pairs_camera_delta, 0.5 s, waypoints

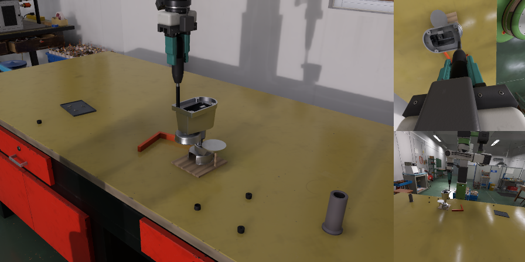R -51 -195 1005, -2 90 43, -72 29 -63, 33. Base. Camera 1346, 2 -90 -43

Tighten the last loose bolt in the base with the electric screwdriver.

position x=+1 y=-9 z=-4 rotation rx=+0.1 ry=-0.1 rz=+0.2 grip=-32
